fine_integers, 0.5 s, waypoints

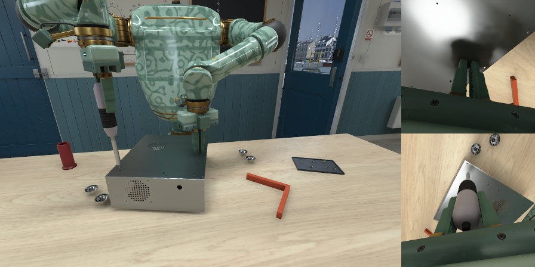R 538 -180 278, -3 -1 -100, -85 -52 3, 31. L 461 32 118, 0 0 -100, -32 95 0, 6. Base. Camera 981 -32 364, -93 13 -35, 14 99 -1
53822,-18006,27794,27215,-15305,-351,3079,46071,3237,11756,-5153,30945,-43,603,0,0,0

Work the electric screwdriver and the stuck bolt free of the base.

53886,-18005,27834,27207,-15302,-357,0,45907,3284,11008,-5147,30982,-48,321,2,5,4
